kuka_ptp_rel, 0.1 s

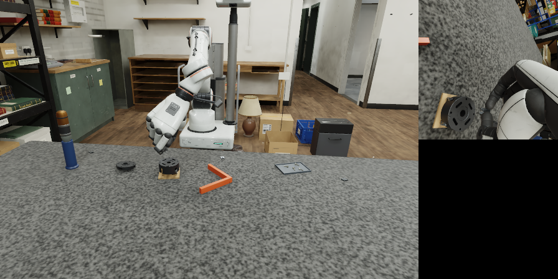R joints -7 21 88 -56 70 12, 670 -48 108, -31 -36 -88, 93 -32 -20, 0, tips 25 50 155, 26 80 158, 9 64 89, -14 61 79, -31 60 72. Torso joints 330. Base. Camera 1521 212 487, -92 -11 -36, -12 99 1

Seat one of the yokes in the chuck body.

PTP_REL {A1 -1.82, A2 1.86, A3 -0.86, A4 -4.78, A5 4.17, A6 4.33}
GRIP(0.5)
